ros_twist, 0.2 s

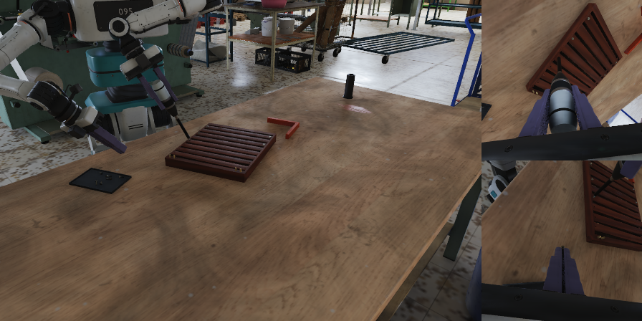R 476 -149 67, -1 65 -76, 78 47 40, 2. L 447 23 178, 41 37 -83, -2 92 40, 37. Base. Camera 1524 -322 559, -77 44 -47, 49 87 0

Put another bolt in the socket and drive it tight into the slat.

right_twist: {linear: {x: -0.036, y: 0.116, z: 0.035}, angular: {x: 0.79, y: 0.50, z: -0.48}}
right_gripper: {position: 0.000}
left_twist: {linear: {x: 0.000, y: -0.015, z: 0.040}, angular: {x: -0.03, y: 0.00, z: -0.01}}
left_gripper: {position: 0.000}
cmd_vel: {linear: {x: 0.000, y: 0.000}, angular: {z: 0.00}}
